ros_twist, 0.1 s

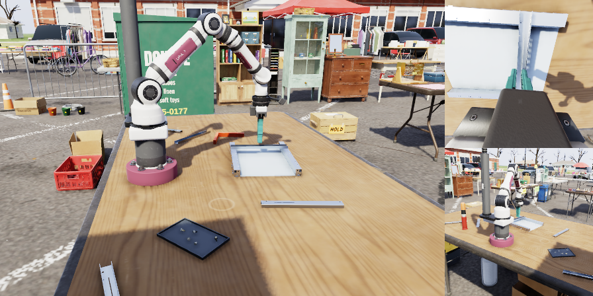R 420 136 66, 0 0 -100, 19 98 0, 10. Camera 49 -1078 455, 17 93 -32, 98 -18 0

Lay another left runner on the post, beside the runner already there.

twist: {linear: {x: -0.099, y: 0.112, z: 0.055}, angular: {x: -0.04, y: -0.07, z: -0.85}}
gripper: {position: 0.013}
